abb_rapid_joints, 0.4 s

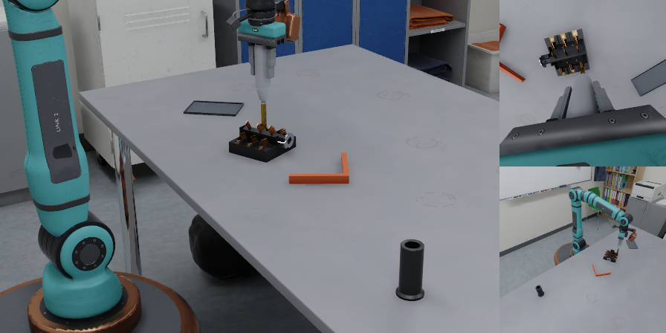R joints 27 -7 109 0 78 -18, 523 -233 180, 0 0 -100, 15 99 0, 37. Base. Camera -1161 -1178 764, 79 47 -40, 49 -87 -3
MoveAbsJ [26.8,-7.3,109.4,-0.1,77.8,-18.2], vmax, fine, tool0;
g_MoveTo 37.4;
Set_base [0.0,0.0,0.0];

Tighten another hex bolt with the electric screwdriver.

MoveAbsJ [26.7,-7.2,110.1,-0.3,77.2,-18.0], vmax, fine, tool0;
g_MoveTo 0.0;
